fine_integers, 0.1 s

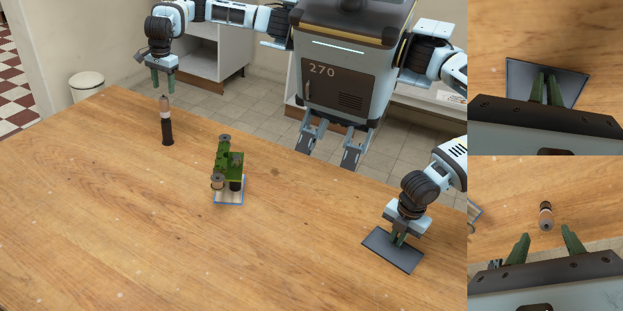R 443 -500 240, 0 -1 -100, 0 -100 1, 59. L 471 367 15, 0 0 -100, 24 97 0, 8. Base. Camera 1327 321 861, -68 -40 -61, -53 85 3
44279,-49982,24009,31365,-28,53,5914,47104,36695,1508,-3843,-31136,15,829,0,0,0

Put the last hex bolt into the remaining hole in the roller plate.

44305,-50000,24019,31362,-31,53,5914,47066,36605,1708,-3850,-31103,21,0,0,0,0
